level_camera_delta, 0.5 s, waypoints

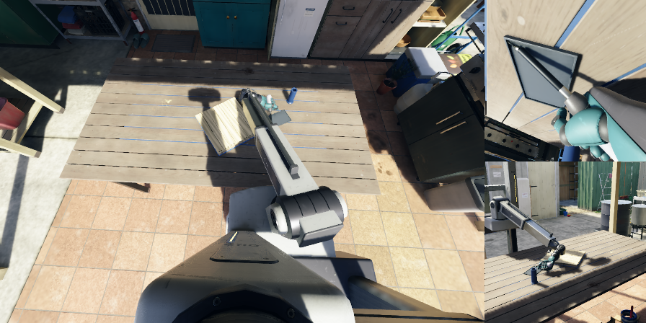R 238 821 705, 98 -19 -3, 19 96 20, 0, tips 36 65 102, 18 32 74, 5 29 74, -8 26 68, -20 28 68. Base. Camera 884, 0 93 36, 100 0 0

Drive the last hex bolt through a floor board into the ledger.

R498499496501498500500t498503498i501500500m500500500r500502488l502501481 B500500500
